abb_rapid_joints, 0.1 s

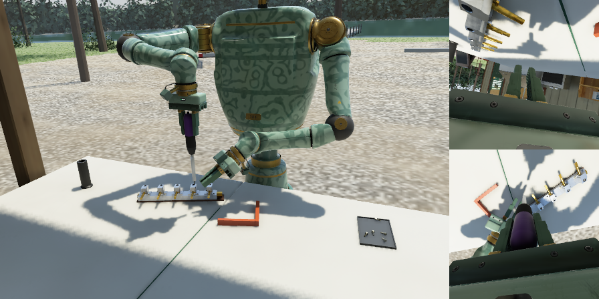R joints 92 33 -98 110 116 -99 108, 411 -115 293, 0 1 -100, -1 -100 -1, 32. L joints 28 17 -77 95 1 -43 -119, 391 -86 109, 58 -60 -55, 71 70 -3, 11. Torso joints 433. Base. Camera 1300 437 618, -84 -41 -35, -42 91 -4
T_ROB_R: MoveAbsJ [91.8,32.9,-97.8,109.7,116.2,-98.6,107.9], vmax, fine, tool0;
T_ROB_R: g_MoveTo 32.4;
T_ROB_L: MoveAbsJ [28.1,17.5,-77.2,94.9,0.6,-43.4,-119.0], vmax, fine, tool0;
T_ROB_L: g_MoveTo 10.8;
Set_torso [432.5];
Set_base [0.0,0.0,0.0];

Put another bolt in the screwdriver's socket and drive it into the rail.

T_ROB_R: MoveAbsJ [93.1,34.9,-97.6,111.5,117.6,-99.3,107.8], vmax, fine, tool0;
T_ROB_R: g_MoveTo 0.0;
T_ROB_L: MoveAbsJ [28.8,25.1,-76.3,102.4,12.0,-46.2,-118.7], vmax, fine, tool0;
T_ROB_L: g_MoveTo 14.8;
